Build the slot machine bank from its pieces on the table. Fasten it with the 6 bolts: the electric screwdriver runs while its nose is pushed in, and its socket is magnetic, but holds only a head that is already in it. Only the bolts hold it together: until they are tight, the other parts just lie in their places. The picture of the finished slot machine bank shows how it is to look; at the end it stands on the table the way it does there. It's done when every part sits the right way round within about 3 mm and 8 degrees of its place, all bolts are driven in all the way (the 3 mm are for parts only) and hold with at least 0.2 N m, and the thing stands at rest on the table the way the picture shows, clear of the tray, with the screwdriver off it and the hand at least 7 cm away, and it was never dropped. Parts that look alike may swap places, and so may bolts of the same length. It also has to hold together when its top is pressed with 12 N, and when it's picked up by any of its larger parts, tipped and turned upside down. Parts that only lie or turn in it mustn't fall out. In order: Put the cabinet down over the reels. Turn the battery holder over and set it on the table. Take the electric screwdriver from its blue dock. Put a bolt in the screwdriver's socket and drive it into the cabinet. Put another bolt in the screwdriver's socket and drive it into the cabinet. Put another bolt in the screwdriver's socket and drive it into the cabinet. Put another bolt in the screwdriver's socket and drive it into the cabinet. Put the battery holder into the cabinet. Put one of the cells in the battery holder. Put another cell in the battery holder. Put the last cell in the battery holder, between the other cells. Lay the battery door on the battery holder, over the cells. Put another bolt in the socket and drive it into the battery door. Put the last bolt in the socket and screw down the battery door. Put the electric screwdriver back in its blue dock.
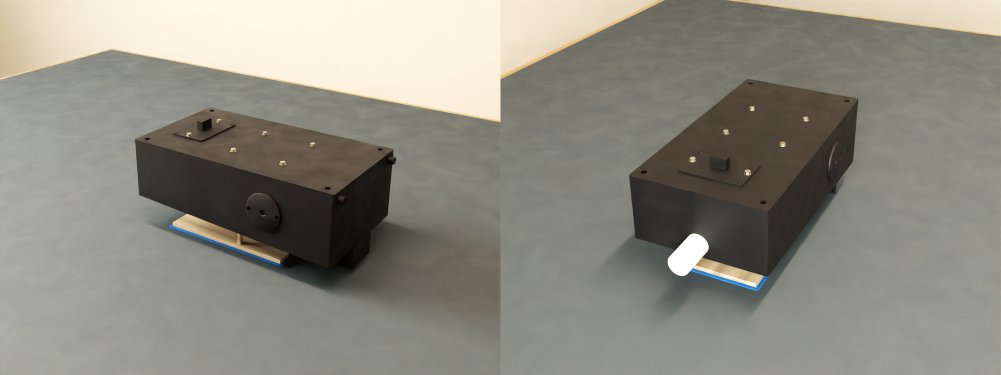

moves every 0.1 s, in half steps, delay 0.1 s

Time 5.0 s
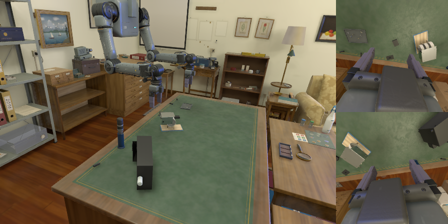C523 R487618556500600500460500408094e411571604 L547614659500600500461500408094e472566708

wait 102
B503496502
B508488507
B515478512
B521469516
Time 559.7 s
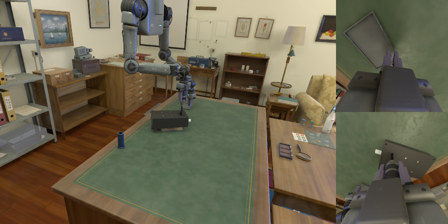C523 R534626602501600497420499441037e443566593 L563679712505600504560500420010e497564730

hold
hold
hold
hold
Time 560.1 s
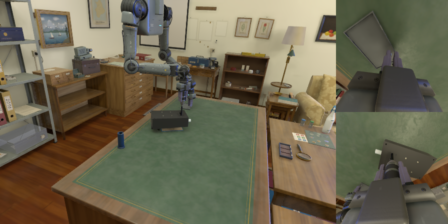C523 R534626602501600497420499440037e443566593 L563679712505600504560500420010e497564730

hold
hold
hold
hold
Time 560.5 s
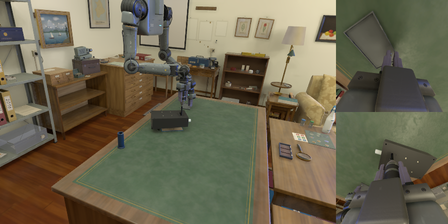C523 R534626602501600497420499440037e443566593 L563679712505600504560500420010e497564730

hold
hold
hold
hold
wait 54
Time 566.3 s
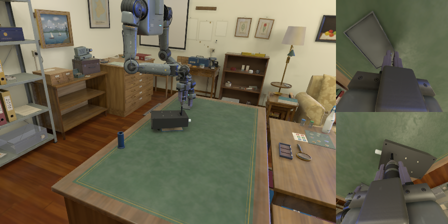C523 R534626602501600497420499441037e443566593 L563679712505600504560500420010e497564730

hold
hold
hold
hold
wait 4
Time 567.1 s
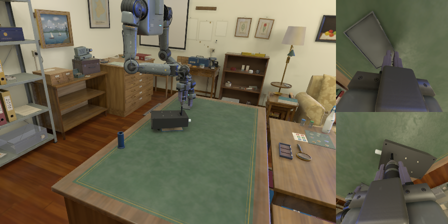C523 R534626602501600497420499441037e443566593 L563679712505600504560500420010e497564730

hold
hold
hold
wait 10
R499500498 L501502502503498497500
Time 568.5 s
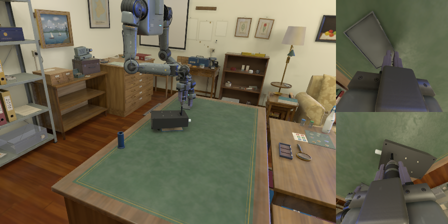C523 R534626602501600497420499441037e443566593 L563679712505600504560500420010e497564730

R499490498 L501504502507500491500
R499480498 L500506500508500488500
R500470500 L500506500510500487500
R502464499 L502504499510500487500
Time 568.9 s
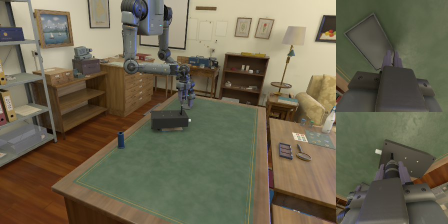C523 R534624602502600497420499441037e443566592 L563680713511599508561499421010e495564731

R502464499 L500504500510500487500
R500476500 L498506501510500487500
R499490498 L500506500510500487500
L500506500510500487500
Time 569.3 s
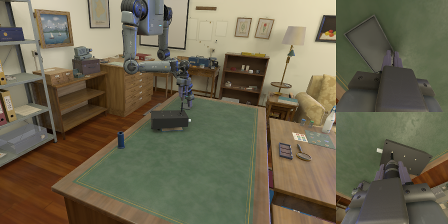C523 R534617602502600496420499441037e444566589 L563681713521597515561499421010e494564731

L502504499510500487500
L500504500510500489500
L500504500510500487500
L500504500507500491500
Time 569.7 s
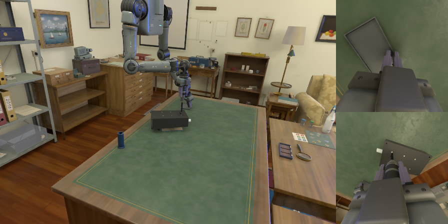C523 R534617602502600496420499441037e443566589 L563683713529593522561500421010e494564729

L500504500
L503504501501500497500
L501506502
L500506500
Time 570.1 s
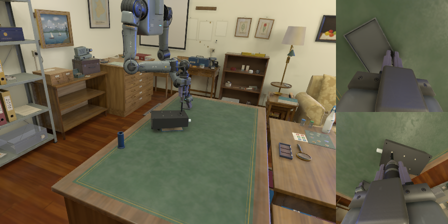C523 R534617602502600496420499441037e443566589 L563683713534591525561499420010e495564728

L498508501
hold
R500498500 L498508501501500502490
hold
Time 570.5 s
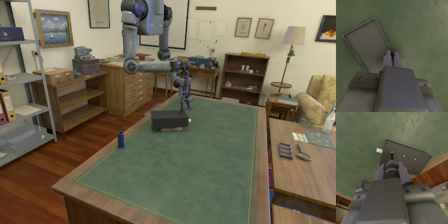C523 R534617602502600496420499441037e443566589 L563684713535590525561498420010e495564727

hold
hold
L493506505
L493498505e502498510
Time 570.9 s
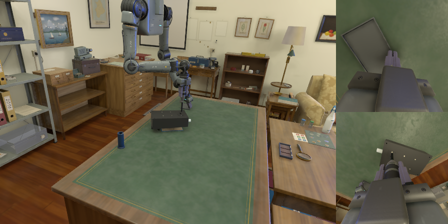C523 R534617602502600496420499441037e443566589 L564684713535591524561498420002e495564727

L493488505500500504500
L497486503495500509500
L496494502490500513500
L494502502487500516500
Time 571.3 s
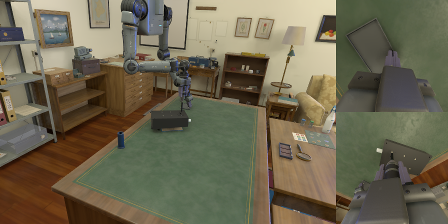C523 R534617602502600496420499441037e443566589 L562682713530593522561499420002e494564730

L494504502486500517500
L494502501486500519500
L492502501486500519500
L494502501486500517500
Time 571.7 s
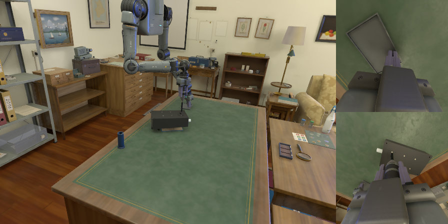C523 R534617602502600496420499441037e443566589 L561682714517598513561500421002e494563732

L494502502486500517500
L496506502490500513500
L498510501494500507500
L497512499
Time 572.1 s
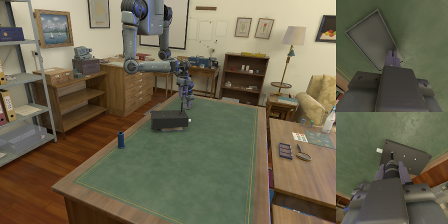C523 R534617602502600496420499441037e443566589 L560683714507600505561500421002e496563731

L499508498500500500514
L499504498500500500506
hold
hold
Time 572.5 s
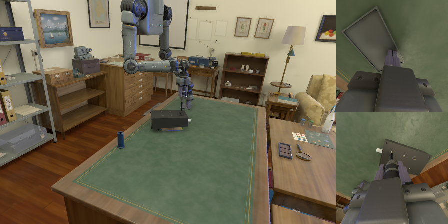C523 R534617602502600496420499441037e443566589 L559685714506600504561499421002e498564730

hold
hold
hold
L500502500
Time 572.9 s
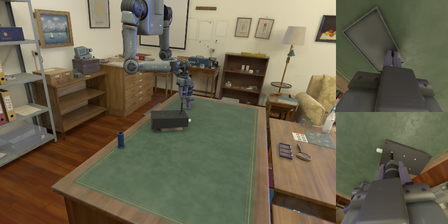C523 R534617602502600496420499441037e443566589 L559685714506600504561499421006e498564730

hold
L500502500
L500504500500500500494
hold
hold
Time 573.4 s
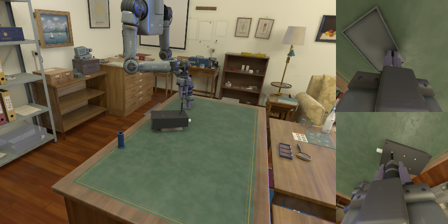C523 R534617602502600496420499441037e443566589 L559685714506600504561499421006e498564730

hold
hold
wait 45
L501502497
R500482500 L501486497
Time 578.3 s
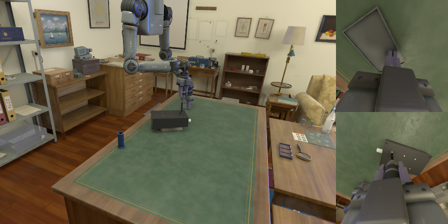C523 R534617602502600496420499441037e443566589 L559685714506600504561500421002e498564730

R501462502502498499500 L501464497
R503468516502484490500 L501448491499502503500
R504490535505468481500 L505442476499502507500
R503510547504456474500 L509442450497504514500
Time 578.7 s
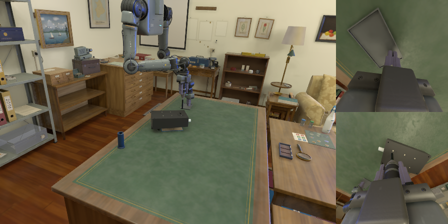C523 R535612604505600498423503436037e442566589 L559678713505600503560499420002e493563733

R507520551502450469500 L512444427496504521500
R509522551498448464500 L516444417497506523500
R505522552495448463500 L517442414495506524500
R501522552492450462500 L516442415495506524500
